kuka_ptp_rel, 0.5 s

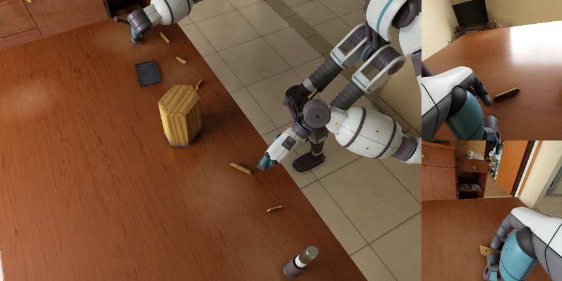R joints 83 40 -55 65 24 -106 144, 846 -540 3, 27 -20 -94, -55 -83 1, 2, tips 24 43 133, 27 74 135, 9 56 79. L joints 28 61 -18 132 20 -75 91, 596 331 42, 21 -26 -94, -80 -60 -1, 11, tips 24 -36 133, 26 -81 135, 8 -54 93. Torso joints 412. Base. Camera 994 772 1008, -21 -51 -83, -92 38 1

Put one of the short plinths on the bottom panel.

R: PTP_REL {A1 1.74, A2 3.80, A3 1.27, A4 9.50, A5 4.55, A6 -0.98, A7 -10.02}
R: GRIP(0.0)
L: PTP_REL {A1 -0.01, A2 -0.06, A3 -0.07, A4 -0.11, A5 -0.04, A6 0.06, A7 -0.04}
L: GRIP(11.4)
